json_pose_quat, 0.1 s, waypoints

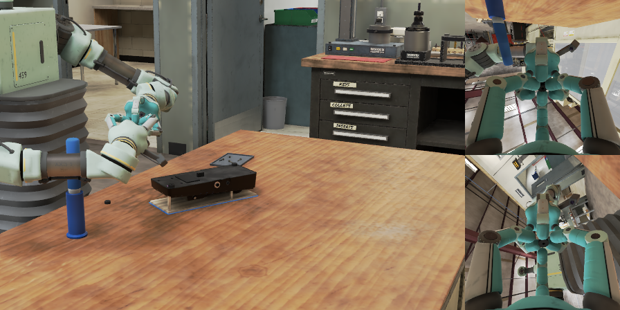R 459 -105 231, -26 95 14, -86 -16 -49, 28, tips 0 -22 133, 19 11 132, -19 11 132. L 464 -119 227, 26 -96 -14, 82 29 -50, 10, tips 0 14 131, 12 -6 131, -11 -7 131. Base. Camera 1161 -1546 576, -29 92 -26, 95 30 0
{"right": {"position": [0.459, -0.105, 0.231], "rotation": [0.598, -0.605, 0.250, 0.463], "gripper": 0.028, "thumb": [0.000, -0.022, 0.133], "index": [0.019, 0.011, 0.132], "middle": [-0.019, 0.011, 0.132]}, "left": {"position": [0.464, -0.119, 0.227], "rotation": [0.400, 0.288, 0.697, -0.521], "gripper": 0.010, "thumb": [0.000, 0.014, 0.131], "index": [0.012, -0.006, 0.131], "middle": [-0.011, -0.007, 0.131]}, "base": [0.000, 0.000, 0.000]}

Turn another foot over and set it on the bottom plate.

{"right": {"position": [0.459, -0.105, 0.230], "index": [0.020, 0.010, 0.132], "middle": [-0.020, 0.011, 0.133]}, "left": {"position": [0.464, -0.118, 0.227], "rotation": [0.398, 0.289, 0.699, -0.520], "gripper": 0.000, "thumb": [0.000, 0.007, 0.127], "index": [0.004, -0.001, 0.126], "middle": [-0.003, -0.002, 0.126]}, "base": [0.000, -0.001, 0.000]}
